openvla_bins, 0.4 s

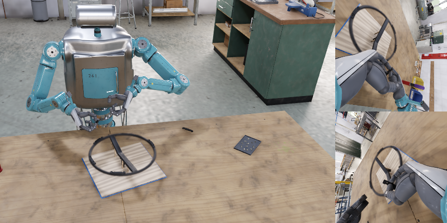R -334 54 1663, 99 9 13, -3 93 -36, 0, tips 18 36 106, 19 58 107, 6 45 63. L -288 -26 1660, -91 13 -39, -21 -96 18, 13, tips 17 -27 107, 17 -67 108, 7 -44 74. Base. Camera 1093, 5 -85 -52

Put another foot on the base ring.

152 107 133 137 151 98 0 128 128 128 128 128 128 128 128 128 126 167 161 122 108 157 35 128 128 128 128 128 128 128 128 128 128 128 128
